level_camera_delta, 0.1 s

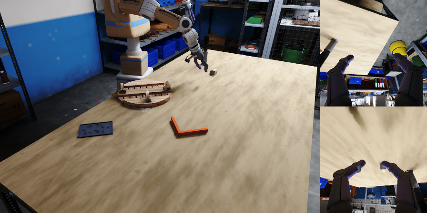R 260 512 1310, 41 88 23, -49 0 87, 39, tips 0 -28 146, 0 27 146. L 270 344 1952, 41 91 -9, 24 -1 97, 99, tips 0 58 146, 0 -58 147. Base. Camera 606, 0 51 86, 100 0 0

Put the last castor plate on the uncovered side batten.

R501499502500500500501t500500500i500500500 L501501503500500500501t500500500i500500500 B500499549
